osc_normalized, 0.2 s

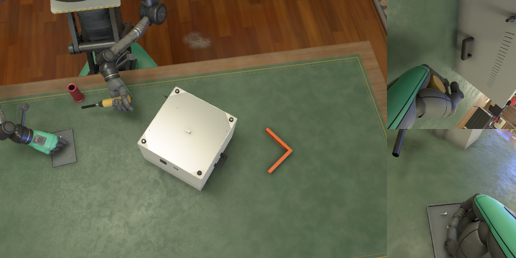R 569 -163 -2, -26 15 -95, 49 87 0, 0, tips 18 40 105, 19 54 107, 7 45 64, -10 42 58, -22 41 52. L 548 123 132, 99 -1 17, -16 -36 92, 0, tips 36 -63 103, 20 -36 70, 5 -34 69, -9 -33 63, -22 -32 59. Base. Camera 1094 308 1296, -36 5 -93, 14 99 0

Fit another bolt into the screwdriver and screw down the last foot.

[-0.001, 0.000, 0.043, 0.000, 0.000, 0.000, 1.00, 0.000, 0.000, 0.000, 0.000, 0.000, 0.000, 0.000, 0.000, 0.000, 0.000, 0.000, 0.000, 0.000, 0.000, 0.000, 0.000, 0.000, 0.000, 0.000, 0.000, 0.000, 1.00, 0.000, 0.000, 0.000, 0.000, 0.000, 0.000, 0.000, 0.000, 0.000, 0.000, 0.000, 0.000, 0.000, 0.000, 0.000, 0.000, 0.000, 0.000]
